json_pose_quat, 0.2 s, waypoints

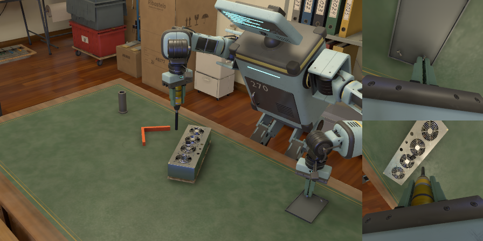R 608 -84 254, 1 3 -100, 100 -9 1, 32. L 430 420 15, -1 0 -100, 26 -97 0, 4. Base. Camera 1552 898 918, -61 -62 -48, -72 69 2
{"right": {"position": [0.608, -0.084, 0.254], "rotation": [0.007, -0.738, -0.674, -0.011], "gripper": 0.032}, "left": {"position": [0.430, 0.420, 0.015], "rotation": [0.001, -0.991, -0.131, 0.004], "gripper": 0.004}, "base": [0.000, 0.000, 0.000]}

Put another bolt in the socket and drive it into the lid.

{"right": {"rotation": [0.006, -0.738, -0.674, -0.011], "gripper": 0.000}, "left": {"position": [0.433, 0.420, 0.014], "rotation": [0.001, -0.991, -0.131, -0.001], "gripper": 0.000}, "base": [0.000, -0.001, 0.000]}
